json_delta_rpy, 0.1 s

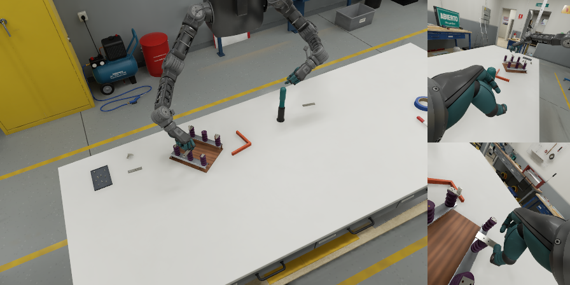R 640 -530 144, 8 -2 -100, 75 66 5, 19, tips 17 23 107, 17 71 108, 6 44 74, -10 40 66. L 417 154 217, -42 -56 -71, -76 64 -6, 19, tips 16 -23 124, 15 -70 125, 6 -44 74, -10 -40 66. Base. Camera 1788 -666 1340, -68 17 -71, 32 94 -8

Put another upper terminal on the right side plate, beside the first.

{"right": {"position": {"x": 0.3, "y": -1.0, "z": 1.2}, "grip": 0.19}}
